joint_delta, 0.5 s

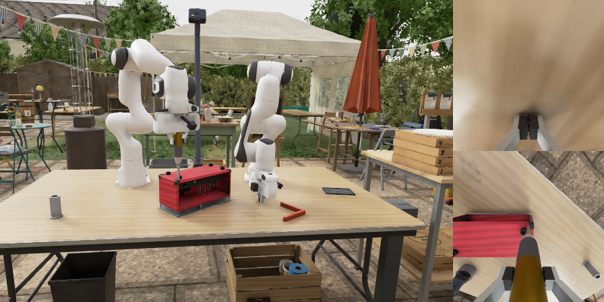R joints -12 -2 40 123 2 58 -9, 531 -105 1078, 2 1 -100, 59 -81 0, 34. L joints 2 20 12 162 14 -4 105, 399 278 773, 2 -6 -100, 97 26 0, 2. Camera 1767 -81 1281, -97 14 -19, 13 99 2

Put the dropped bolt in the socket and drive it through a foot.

R502492498493509512496490 L496462504510503527500502
